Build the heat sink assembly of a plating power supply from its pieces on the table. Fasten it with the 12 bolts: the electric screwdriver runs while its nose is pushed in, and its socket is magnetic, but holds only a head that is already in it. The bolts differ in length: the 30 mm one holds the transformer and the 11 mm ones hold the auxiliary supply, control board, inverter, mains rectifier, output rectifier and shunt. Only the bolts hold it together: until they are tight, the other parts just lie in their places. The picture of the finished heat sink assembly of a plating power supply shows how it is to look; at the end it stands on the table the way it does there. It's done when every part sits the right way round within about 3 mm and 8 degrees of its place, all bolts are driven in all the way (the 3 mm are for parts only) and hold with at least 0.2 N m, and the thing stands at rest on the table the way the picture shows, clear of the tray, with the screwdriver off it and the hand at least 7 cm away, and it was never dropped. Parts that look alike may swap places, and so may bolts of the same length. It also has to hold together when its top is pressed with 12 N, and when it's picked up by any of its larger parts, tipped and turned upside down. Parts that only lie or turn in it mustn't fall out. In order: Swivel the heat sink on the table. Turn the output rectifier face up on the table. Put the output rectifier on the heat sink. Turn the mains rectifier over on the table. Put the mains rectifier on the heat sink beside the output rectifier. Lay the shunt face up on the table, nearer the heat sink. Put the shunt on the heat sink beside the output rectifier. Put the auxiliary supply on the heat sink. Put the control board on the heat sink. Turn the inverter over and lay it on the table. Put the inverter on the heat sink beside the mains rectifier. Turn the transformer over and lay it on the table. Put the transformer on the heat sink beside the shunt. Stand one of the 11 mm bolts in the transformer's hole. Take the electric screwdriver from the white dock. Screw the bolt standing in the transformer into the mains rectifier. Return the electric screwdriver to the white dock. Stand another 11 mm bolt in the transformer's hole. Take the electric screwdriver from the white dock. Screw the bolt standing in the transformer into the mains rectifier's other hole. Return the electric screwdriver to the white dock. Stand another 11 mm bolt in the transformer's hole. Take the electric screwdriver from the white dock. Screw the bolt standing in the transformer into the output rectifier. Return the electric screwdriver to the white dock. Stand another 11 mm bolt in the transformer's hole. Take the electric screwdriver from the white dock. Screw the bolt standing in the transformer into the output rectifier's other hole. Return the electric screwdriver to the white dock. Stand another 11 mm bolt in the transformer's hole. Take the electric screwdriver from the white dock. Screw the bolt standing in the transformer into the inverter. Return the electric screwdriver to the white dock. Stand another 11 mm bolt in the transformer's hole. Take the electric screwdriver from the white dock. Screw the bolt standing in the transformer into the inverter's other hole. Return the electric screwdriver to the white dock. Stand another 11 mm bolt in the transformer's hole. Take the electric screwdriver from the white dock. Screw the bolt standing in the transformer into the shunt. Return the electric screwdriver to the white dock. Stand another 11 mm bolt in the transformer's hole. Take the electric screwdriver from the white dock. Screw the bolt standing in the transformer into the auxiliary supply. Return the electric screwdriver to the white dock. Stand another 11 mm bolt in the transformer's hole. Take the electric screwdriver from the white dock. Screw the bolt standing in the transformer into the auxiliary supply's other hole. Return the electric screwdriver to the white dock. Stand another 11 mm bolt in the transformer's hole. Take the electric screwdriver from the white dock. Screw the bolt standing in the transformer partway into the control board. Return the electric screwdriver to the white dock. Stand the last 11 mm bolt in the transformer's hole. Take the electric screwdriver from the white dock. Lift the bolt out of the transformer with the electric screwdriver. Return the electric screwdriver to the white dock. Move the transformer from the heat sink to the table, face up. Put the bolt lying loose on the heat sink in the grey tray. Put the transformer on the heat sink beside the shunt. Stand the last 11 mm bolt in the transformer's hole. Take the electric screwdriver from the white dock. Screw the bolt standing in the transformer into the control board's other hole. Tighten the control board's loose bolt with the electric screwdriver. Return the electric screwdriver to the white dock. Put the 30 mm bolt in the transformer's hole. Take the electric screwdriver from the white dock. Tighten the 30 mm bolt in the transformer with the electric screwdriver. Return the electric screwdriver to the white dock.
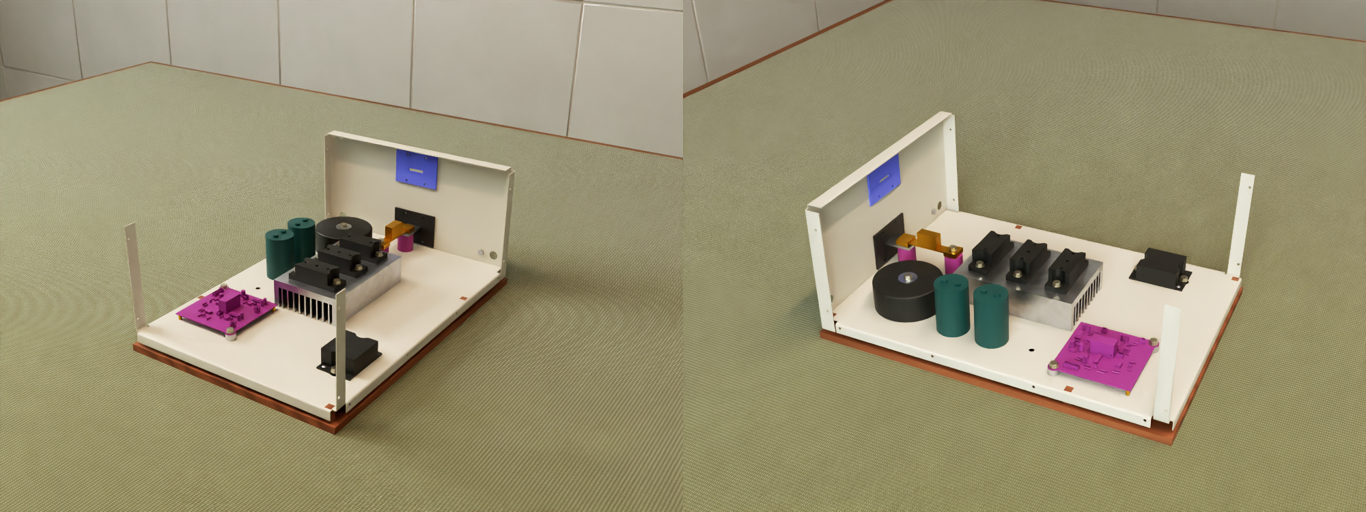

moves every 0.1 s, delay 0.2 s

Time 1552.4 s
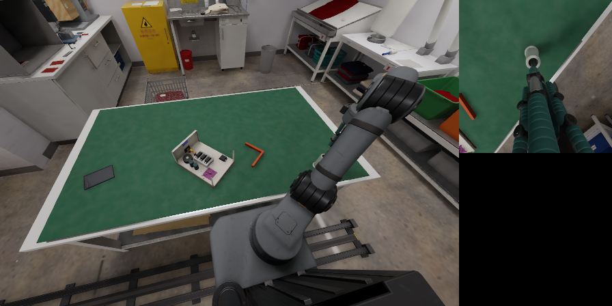C553 R631640374499600501600501494030e593552331

R500492500
hold
hold
hold
